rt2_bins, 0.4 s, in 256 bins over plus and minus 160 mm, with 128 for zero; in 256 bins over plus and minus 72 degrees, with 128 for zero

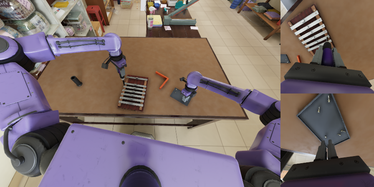R 475 -262 36, -15 -14 -98, 68 -74 0, 10. L 505 215 198, 1 -1 -100, 58 81 0, 31. Base. Camera 115 12 682, 47 9 -88, 19 -98 0

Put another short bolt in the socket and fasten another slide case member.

0 128 127 126 128 128 128 227 128 128 128 128 128 128 198 128 128 128
